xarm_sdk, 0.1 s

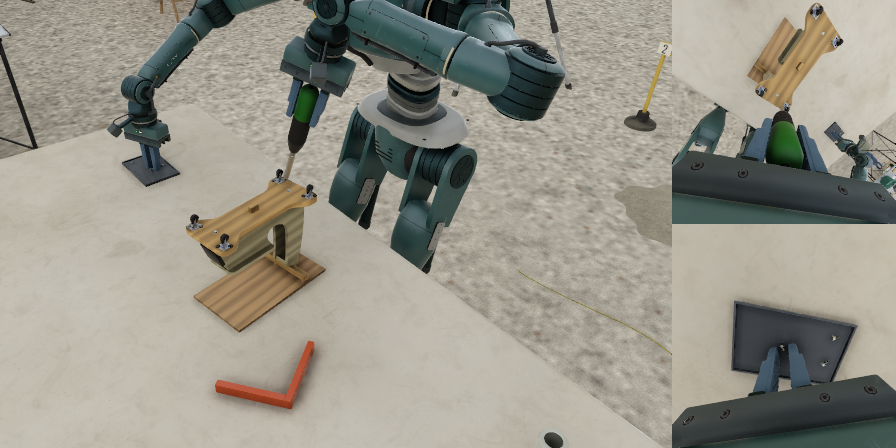R 476 -414 15, 1 0 -100, 44 -90 0, 14. L 379 158 351, 15 -29 -95, 55 -77 32, 34. Base. Camera 899 927 800, -49 -64 -60, -79 61 0
right.set_servo_cartesian([476.0, -413.8, 15.2, 179.7, -0.7, 26.4])
right.set_gripper_position(110)
left.set_servo_cartesian([379.4, 157.8, 351.3, 161.4, 2.7, 34.9])
left.set_gripper_position(260)
base.move(0.0, 0.0, 0.0)

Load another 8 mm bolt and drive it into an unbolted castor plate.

right.set_servo_cartesian([475.8, -414.3, 14.2, 179.7, -0.6, 26.4])
left.set_servo_cartesian([379.3, 157.6, 352.5, 161.3, 2.7, 34.9])
left.set_gripper_position(0)
base.move(0.0, 0.2, 0.0)
